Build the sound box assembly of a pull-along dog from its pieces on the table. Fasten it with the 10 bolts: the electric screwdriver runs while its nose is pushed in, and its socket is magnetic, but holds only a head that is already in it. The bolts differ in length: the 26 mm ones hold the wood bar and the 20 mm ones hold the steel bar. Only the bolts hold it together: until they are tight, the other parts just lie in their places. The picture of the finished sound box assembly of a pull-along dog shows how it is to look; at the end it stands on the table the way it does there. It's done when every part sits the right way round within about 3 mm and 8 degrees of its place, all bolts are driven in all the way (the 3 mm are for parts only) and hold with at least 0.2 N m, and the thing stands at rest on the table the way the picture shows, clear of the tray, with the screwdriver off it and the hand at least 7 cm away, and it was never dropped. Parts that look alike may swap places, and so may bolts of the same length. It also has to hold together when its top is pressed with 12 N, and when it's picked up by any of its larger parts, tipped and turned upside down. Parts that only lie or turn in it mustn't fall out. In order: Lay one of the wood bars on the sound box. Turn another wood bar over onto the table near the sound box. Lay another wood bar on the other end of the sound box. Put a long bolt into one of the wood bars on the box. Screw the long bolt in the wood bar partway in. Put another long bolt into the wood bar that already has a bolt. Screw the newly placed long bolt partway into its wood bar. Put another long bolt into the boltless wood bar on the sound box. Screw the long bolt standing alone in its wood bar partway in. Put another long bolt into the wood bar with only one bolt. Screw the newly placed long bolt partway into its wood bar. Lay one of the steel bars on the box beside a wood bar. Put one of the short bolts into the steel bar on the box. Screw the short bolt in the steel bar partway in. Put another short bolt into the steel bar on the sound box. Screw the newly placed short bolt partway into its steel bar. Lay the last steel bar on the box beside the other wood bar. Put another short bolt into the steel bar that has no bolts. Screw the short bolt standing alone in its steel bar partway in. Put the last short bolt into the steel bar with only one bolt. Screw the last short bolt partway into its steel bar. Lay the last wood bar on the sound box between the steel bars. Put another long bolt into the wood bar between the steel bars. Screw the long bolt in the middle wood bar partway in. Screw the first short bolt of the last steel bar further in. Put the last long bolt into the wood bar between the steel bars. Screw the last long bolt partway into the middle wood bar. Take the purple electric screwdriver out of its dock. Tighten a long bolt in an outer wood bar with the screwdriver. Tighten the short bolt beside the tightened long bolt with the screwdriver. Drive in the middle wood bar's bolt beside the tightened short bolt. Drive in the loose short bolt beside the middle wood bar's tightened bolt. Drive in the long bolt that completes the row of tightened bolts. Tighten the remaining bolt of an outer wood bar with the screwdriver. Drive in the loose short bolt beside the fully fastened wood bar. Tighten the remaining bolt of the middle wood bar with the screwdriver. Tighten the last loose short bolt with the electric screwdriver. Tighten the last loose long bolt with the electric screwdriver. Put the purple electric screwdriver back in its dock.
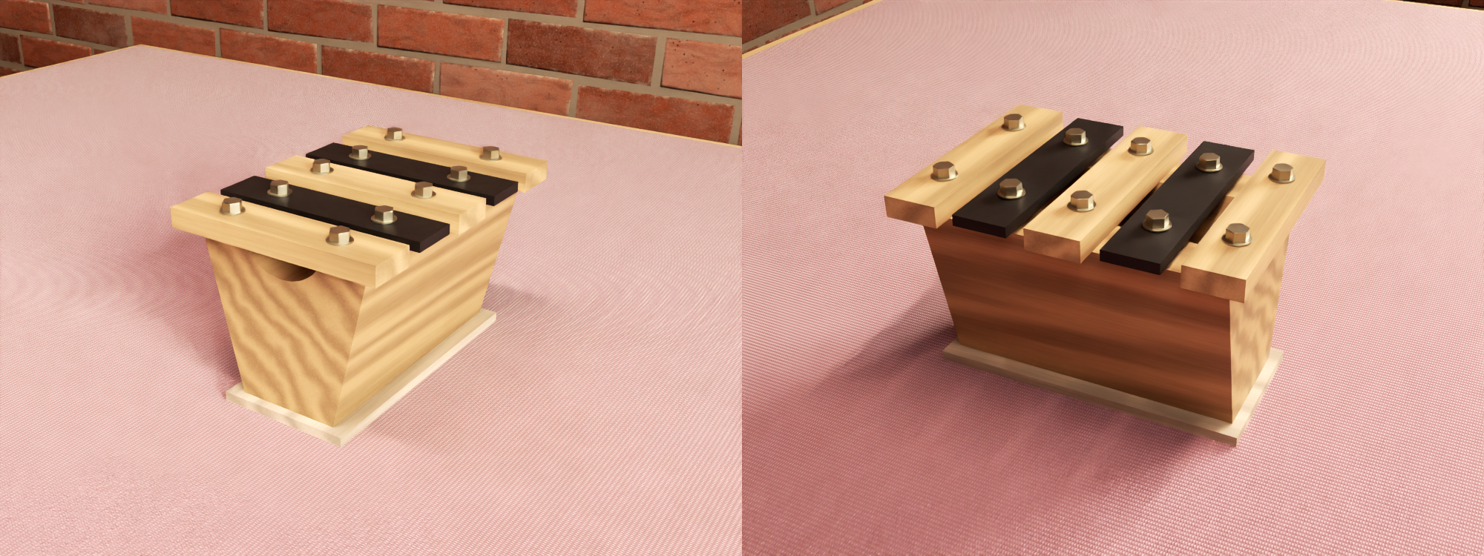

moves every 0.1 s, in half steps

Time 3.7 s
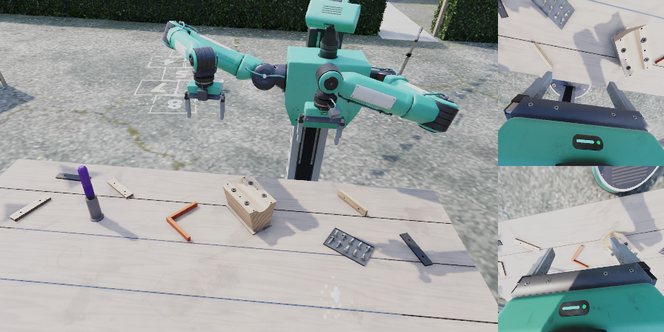C537 R468651528500600500600500492110e432602613 L563647486500600501400500508110e652618488

R502498502 L502498502
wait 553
R504492503 L504494503
R504482503e499484496 L504482503
R502470502e498470498 L504468501
R502458502e498460498 L502458502e498460500
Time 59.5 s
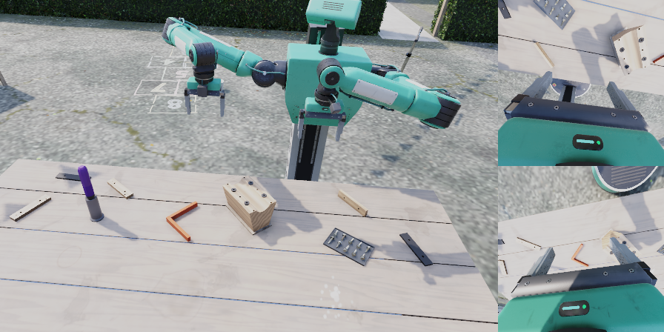C537 R468646528500600500600500492110e432599613 L563642486500600501400500508110e653615488

R502448502e499452496 L502450502e498452500
R502440502e499442496 L502442502e498442500
R504434503e497434495 L504436503e498438498
R504430503e495430495 L504430503e498434498
R502430502e493428495 L502428502e499432496
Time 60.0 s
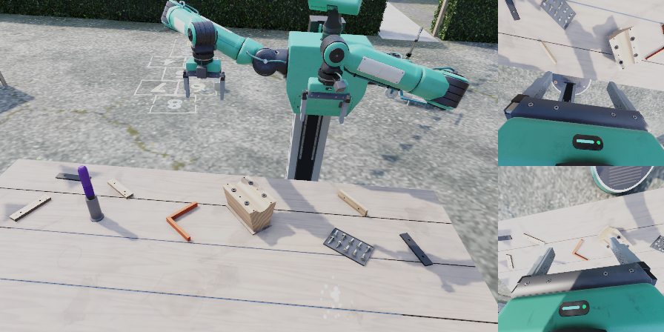C537 R468629528500600500600500492110e433583614 L563626486500600501400500508110e652599489

R501432504e489428494 L502430502e497432493
R501436504e485430493 L502436502e500436492
R502442502e481434492 L504444503e500442490
R504452503e479442492 L504452501e500452488
R504462503e477452492 L502462500e499464485
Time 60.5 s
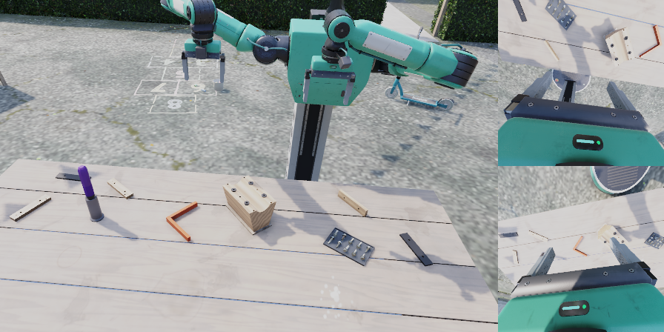C537 R468614528500600500600500492110e434568614 L563610486500600501400500508110e652583490

R502474502e479464492 L502476502e498476487
Re481480492 L502490502e498488487
hold
L504498503
hold
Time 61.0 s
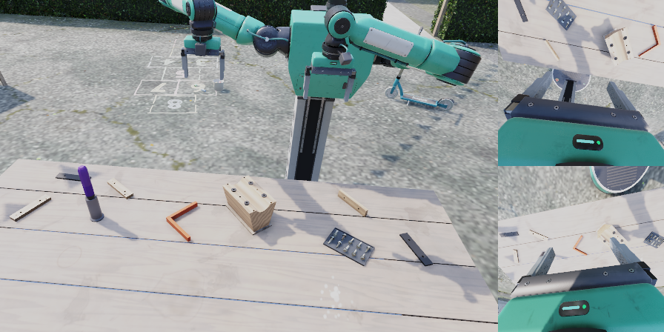C537 R468613528500600500600500493110e432564613 L563609486500600501400500508110e653580488

hold
hold
B500498500
R502496502 L502498502 B501492500
B503482500
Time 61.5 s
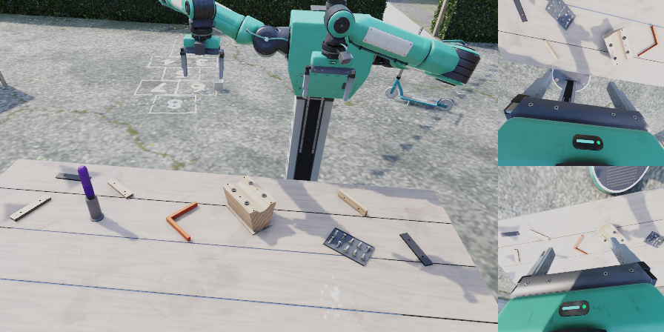C537 R466612528500600500600500493110e431564614 L562608486500600501400500508110e651580488

B504472500
B505463500
B507455500
B508449500
B508443500
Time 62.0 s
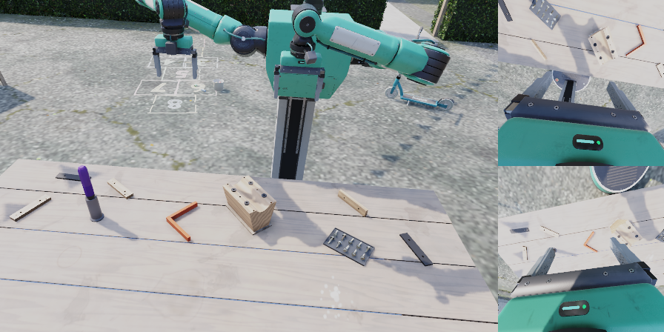C537 R442612526500600500600500492110e410564612 L538609484500600501400500508110e630580487

B508439500
B509438500
B509437500
B509438500
B508442500
